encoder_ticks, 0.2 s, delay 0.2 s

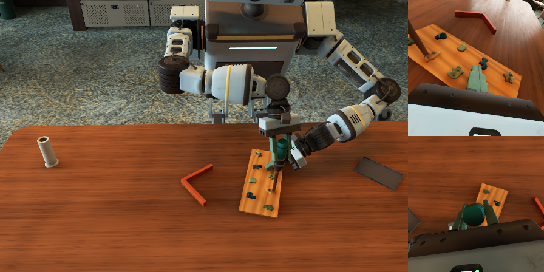R joints 121 9 -90 88 -110 80 -113, 568 48 185, 40 11 -91, 26 -97 0, 33. L joints 78 48 -81 110 -86 25 -43, 446 48 22, 16 -85 -50, -98 -17 -1, 0. Torso joints 385. Base. Camera 1349 -199 893, -78 1 -63, 2 100 0
3426,2145,1022,3051,801,2960,759,33,2935,2593,1125,3297,1071,2329,1553,0,385,0,0,2048

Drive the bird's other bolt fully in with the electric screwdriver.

3425,2145,1022,3052,800,2959,760,0,2935,2588,1113,3285,1058,2337,1565,0,385,0,0,2048
